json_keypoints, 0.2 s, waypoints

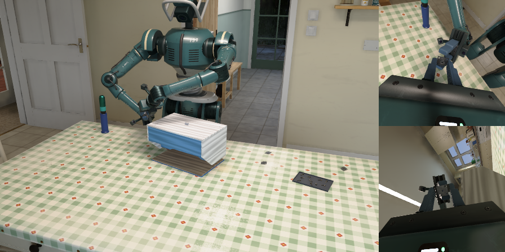R 391 -119 184, 85 31 43, 31 37 -87, 36. L 406 -102 192, -49 -58 -65, -77 64 0, 25. Base. Camera 1878 649 757, -88 -31 -36, -33 94 0
{"right": {"points": [289.9, -155.5, 131.3, 382.7, -128.9, 208.0, 400.3, -108.1, 159.0]}, "left": {"points": [464.2, -32.4, 269.8, 388.3, -87.9, 191.7, 423.0, -117.0, 191.9]}, "base": [0.0, 0.0, 0.000]}

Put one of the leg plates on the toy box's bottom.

{"right": {"points": [289.4, -157.0, 131.3, 382.1, -130.2, 208.0, 399.7, -109.4, 159.0]}, "left": {"points": [464.7, -31.1, 269.8, 389.7, -87.3, 191.7, 422.9, -115.1, 191.9]}}
